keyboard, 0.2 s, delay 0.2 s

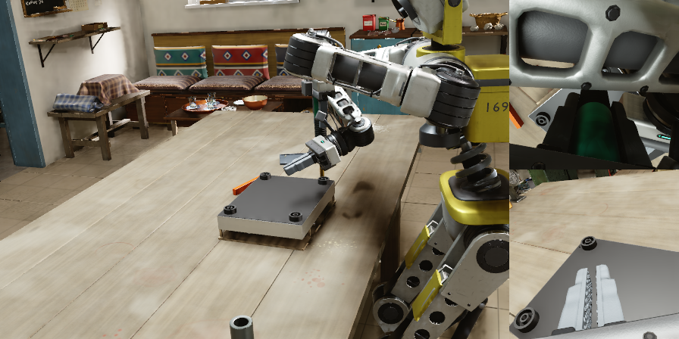R 52 496 1334, -91 35 -21, -22 3 98, 7. L 147 409 1454, 0 100 0, 24 0 -97, 31. Base. Camera 647, -3 34 94, 100 7 0

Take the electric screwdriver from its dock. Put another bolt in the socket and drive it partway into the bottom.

L> f1 x31
